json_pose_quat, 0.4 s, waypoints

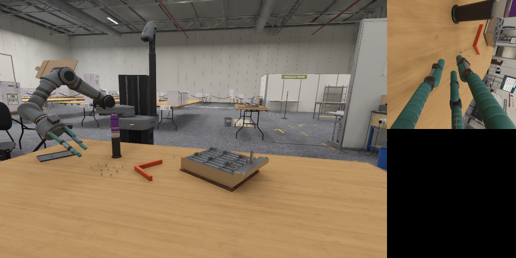R 614 97 817, 1 81 -58, -65 45 61, 34. Base. Camera 1300 749 1086, -96 -18 -19, -19 98 2
{"arm": {"position": [0.614, 0.097, 0.817], "rotation": [0.163, -0.309, 0.835, 0.426], "gripper": 0.034}, "base": [0.000, 0.000, 0.000]}

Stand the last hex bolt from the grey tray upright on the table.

{"arm": {"position": [0.607, 0.058, 0.818], "rotation": [0.192, -0.492, 0.791, 0.308]}}
